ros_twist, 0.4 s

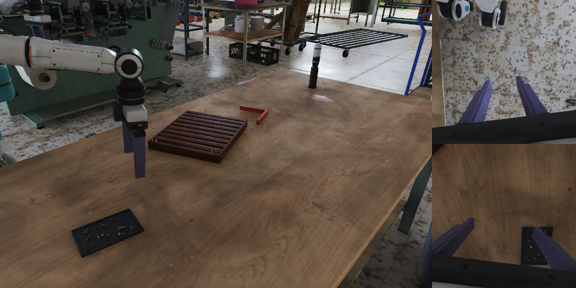R 277 -698 112, -6 4 -100, -26 -96 -2, 124. L 349 281 219, -1 0 -100, -34 94 0, 51. Base. Camera -38 -1405 559, 57 67 -47, 76 -65 0

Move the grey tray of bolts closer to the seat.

right_twist: {linear: {x: -0.143, y: -0.125, z: -0.015}, angular: {x: -0.04, y: -0.09, z: 0.23}}
right_gripper: {position: 0.124}
left_twist: {linear: {x: 0.000, y: 0.000, z: 0.000}, angular: {x: 0.00, y: 0.00, z: 0.00}}
left_gripper: {position: 0.051}
cmd_vel: {linear: {x: 0.000, y: 0.000}, angular: {z: 0.000}}
